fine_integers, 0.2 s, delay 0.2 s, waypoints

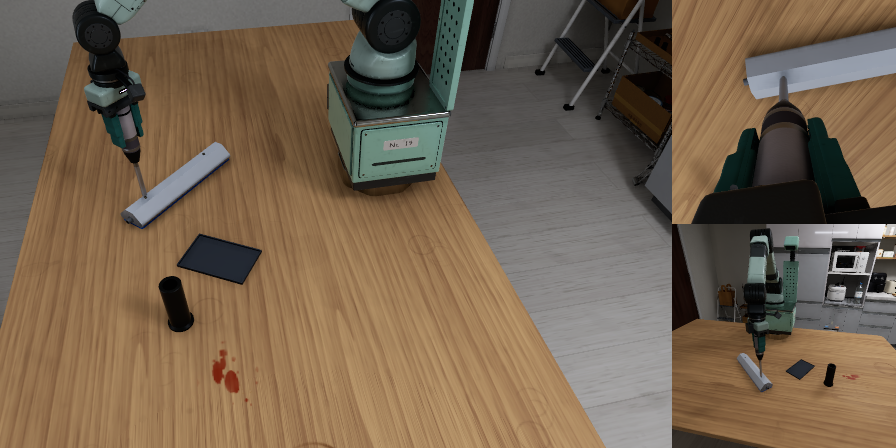R 546 37 208, 1 1 -100, -71 -71 -1, 36. Camera 345 1025 859, -17 -70 -70, -98 22 2
54596,3740,20787,-28930,11957,-39,3641

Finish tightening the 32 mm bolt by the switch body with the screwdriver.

54609,3747,19570,-28930,11958,-40,2539
